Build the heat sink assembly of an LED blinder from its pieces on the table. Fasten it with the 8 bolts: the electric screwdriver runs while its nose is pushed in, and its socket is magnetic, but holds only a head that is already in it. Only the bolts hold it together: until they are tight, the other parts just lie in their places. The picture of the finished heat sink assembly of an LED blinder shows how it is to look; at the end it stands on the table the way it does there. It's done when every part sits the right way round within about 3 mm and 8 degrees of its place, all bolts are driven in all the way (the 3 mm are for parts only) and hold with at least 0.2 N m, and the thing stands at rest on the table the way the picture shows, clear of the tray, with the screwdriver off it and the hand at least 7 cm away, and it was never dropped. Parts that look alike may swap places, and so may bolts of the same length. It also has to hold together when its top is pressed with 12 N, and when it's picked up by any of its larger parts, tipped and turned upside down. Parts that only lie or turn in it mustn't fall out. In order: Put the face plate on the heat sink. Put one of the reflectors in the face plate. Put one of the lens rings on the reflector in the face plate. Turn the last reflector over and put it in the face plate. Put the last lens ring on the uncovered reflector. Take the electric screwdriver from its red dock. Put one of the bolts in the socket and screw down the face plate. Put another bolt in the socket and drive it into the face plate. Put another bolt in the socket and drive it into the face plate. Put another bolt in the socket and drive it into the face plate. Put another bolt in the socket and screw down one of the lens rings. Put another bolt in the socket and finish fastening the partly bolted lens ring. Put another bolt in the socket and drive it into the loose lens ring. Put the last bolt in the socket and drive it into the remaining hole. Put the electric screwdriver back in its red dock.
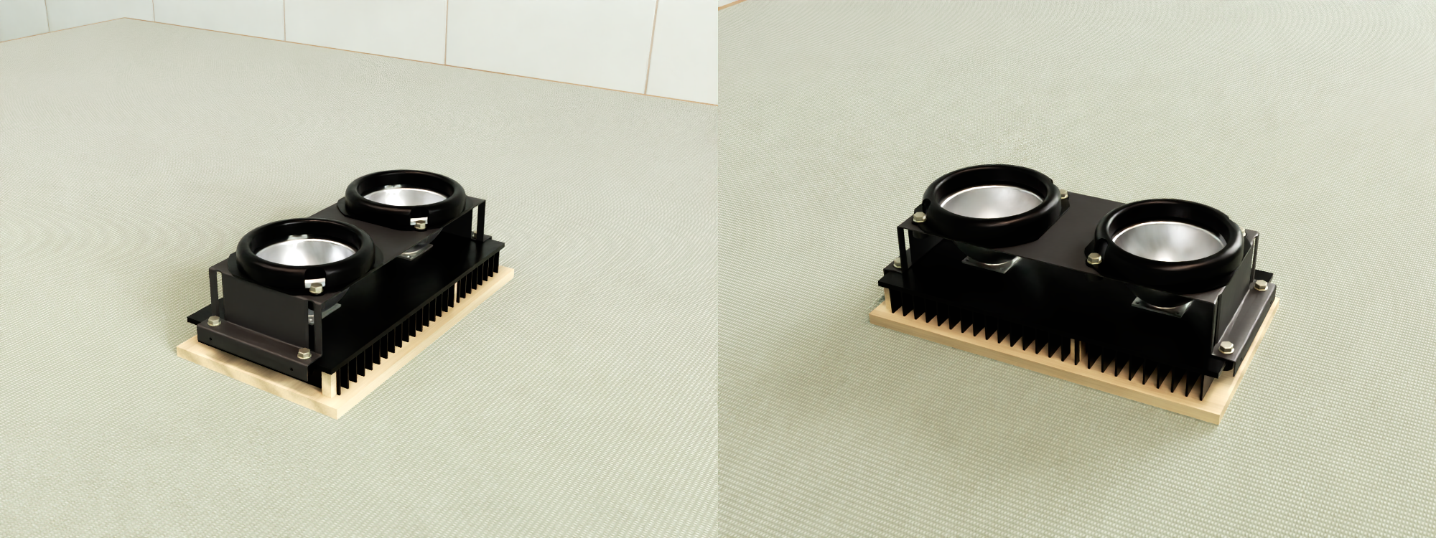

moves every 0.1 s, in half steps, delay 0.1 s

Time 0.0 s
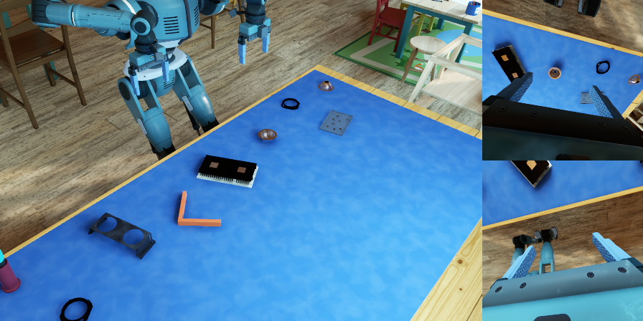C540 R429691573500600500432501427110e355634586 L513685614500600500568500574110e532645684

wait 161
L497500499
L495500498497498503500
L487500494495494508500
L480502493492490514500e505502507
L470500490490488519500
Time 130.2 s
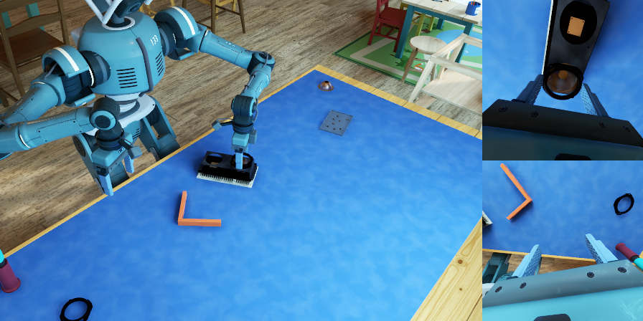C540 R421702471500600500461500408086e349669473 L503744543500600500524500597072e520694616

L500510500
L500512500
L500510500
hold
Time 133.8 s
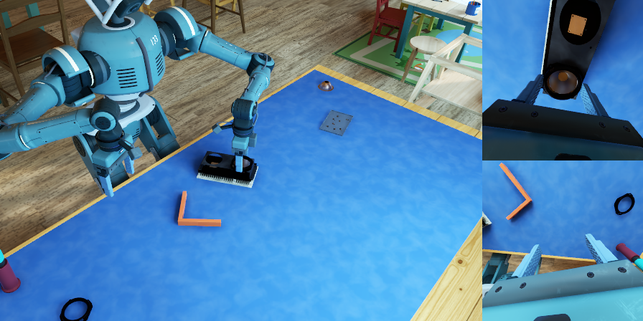C540 R421703471500600500461500408086e349670473 L503747543500600500524500597073e520696616

hold
hold
L500500500
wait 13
L500500500500496500500
L501500502500486500500
L499500503500470500500
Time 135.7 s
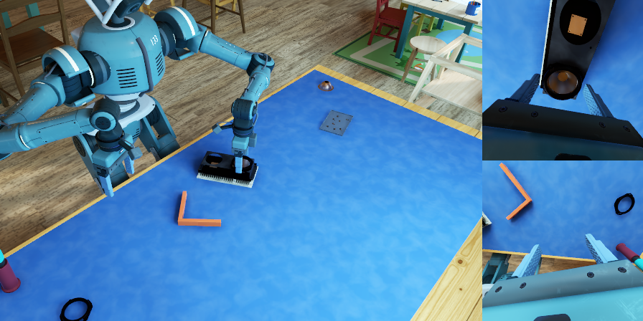C540 R421703471500600500461500408086e349670473 L503747543500600500523500597084e520696616

L499500503500454500500
L499500503500446500500
L499500503500444500500
L498500501500452500500
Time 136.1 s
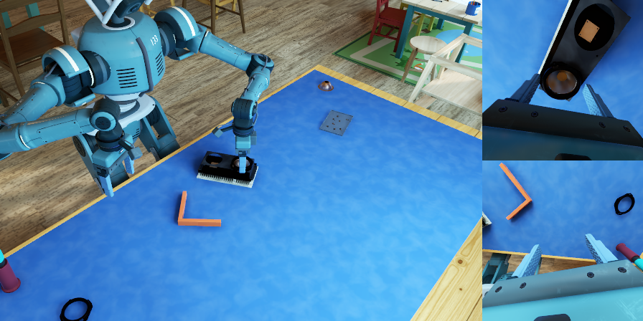C540 R421703471500600500461500408086e349670473 L503747544500600500498500600084e519697616

L500498500500466500500
L500500500500482500500e504498499
L500500500500492500500
R500500500
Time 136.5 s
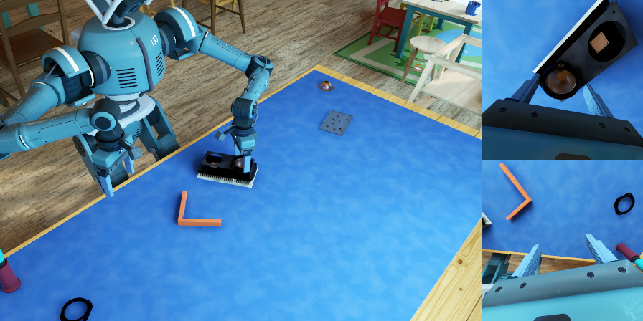C540 R421703471500600500461500408086e349670473 L503747544500600500468500595084e519698617

hold
hold
hold
hold
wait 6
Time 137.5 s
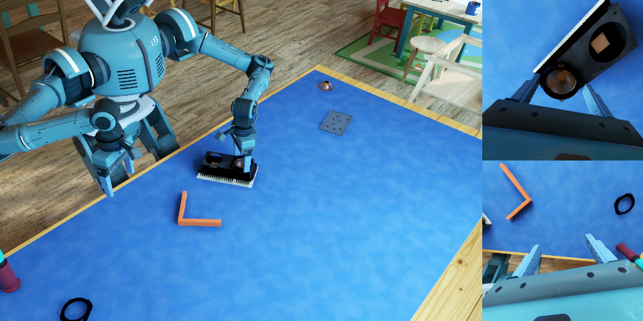C540 R421703471500600500461500408086e349670473 L503747544500600500467500594084e519698617

L500500500500500500491
hold
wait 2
L500500500500500500509
hold
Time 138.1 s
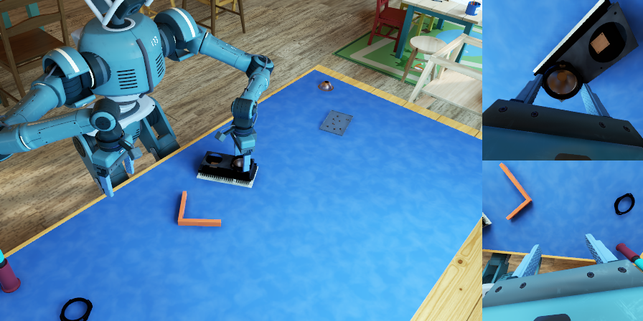C540 R421703471500600500461500408086e349670473 L503747544500600500467500594075e519698617

hold
hold
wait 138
L500496500
L500488500
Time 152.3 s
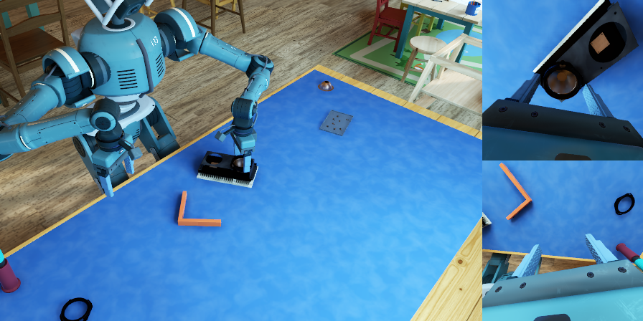C540 R421703471500600500461500408086e349670473 L503747544500600500467500594084e519698617

L500472500
L501454504
L509434512
L515418522
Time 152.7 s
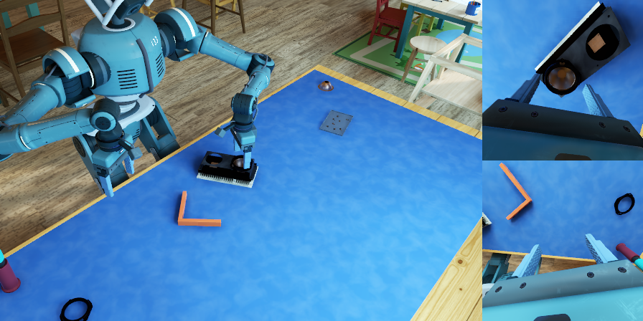C540 R421703471500600500461500408086e349670473 L503742544500600500467500594084e520696616

L525416537e521440533
L533422552e524426551
L537430563e519430566
L537436569
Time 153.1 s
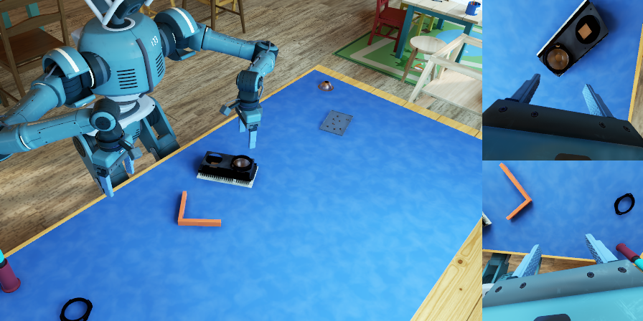C540 R421703471500600500461500408086e349670473 L508725551500600500467500594084e524685623

L541440572
L544446575e500456577
L547448576
L548448574
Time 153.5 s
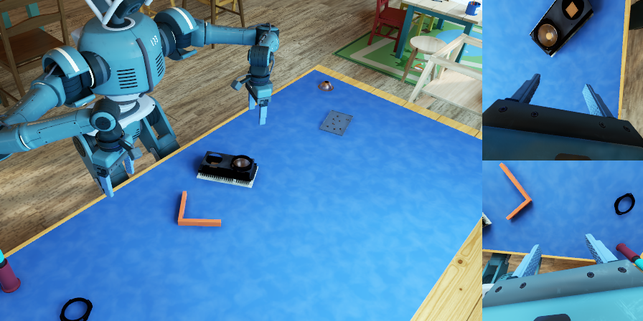C540 R421704471500600500461500408086e349670473 L516712566500600500467500594084e525675638

L544454569
L538462560502500499500
L525474544
L515484527
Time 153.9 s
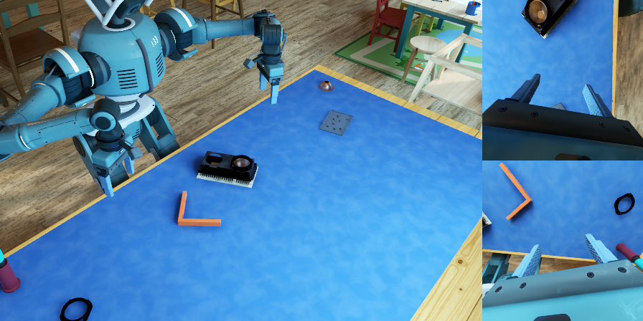C540 R421703471500600500461500408086e349670473 L525702581500600500467500594084e523671652

L509492512
hold
hold
L500500500
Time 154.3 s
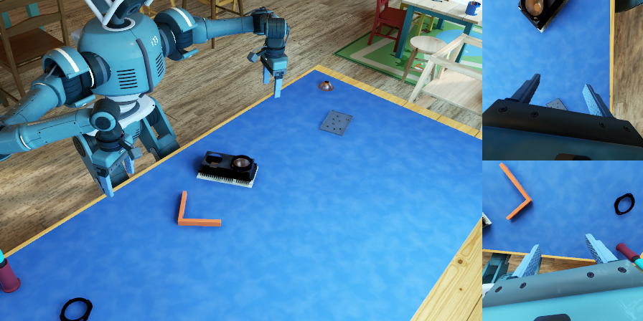C540 R421703471500600500461500408086e349670473 L528700584500600500467500594084e522670654

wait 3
B500502500
B500505500
B500509500
B500512500
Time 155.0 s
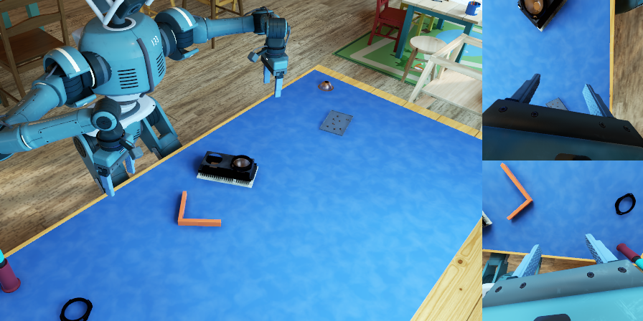C540 R422703472500600500461500408086e350670474 L528700585500600500467500594084e523670655

R500500500 B500515500
B500519500
B500522500
B500525500
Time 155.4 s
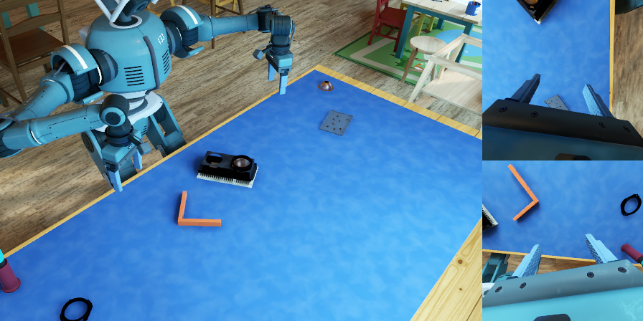C540 R427703477500600500461500408086e354670478 L533700590500600500467500594084e527670659

B500528500
B499531500
B499533500
B500535500
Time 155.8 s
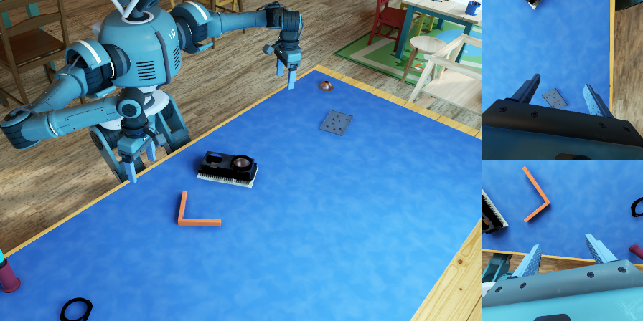C540 R434703485500600500461500408086e362670487 L540700598500600500467500594084e535670668

B500536500
B500538500
B500539500
B500540500
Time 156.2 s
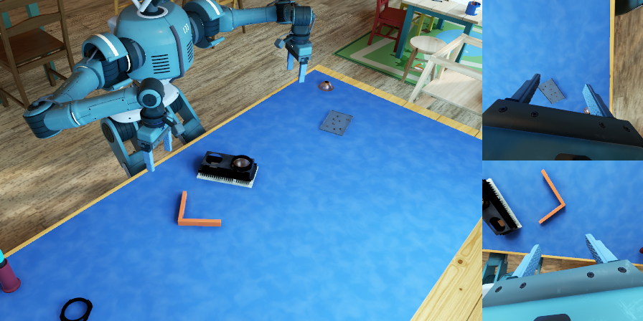C540 R444703496500600500461500408086e372670498 L550700609500600500467500594084e545670679

B500540500
B499540500
B499540500
B500540500
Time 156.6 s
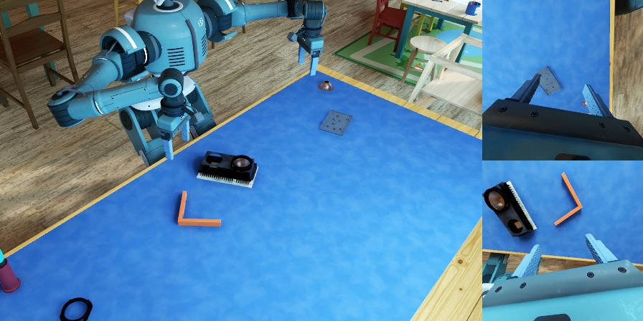C540 R457703510500600500461500408086e384670510 L563700623500600500467500594084e557670691

B500539500
B500538500
B500536501
B500534501
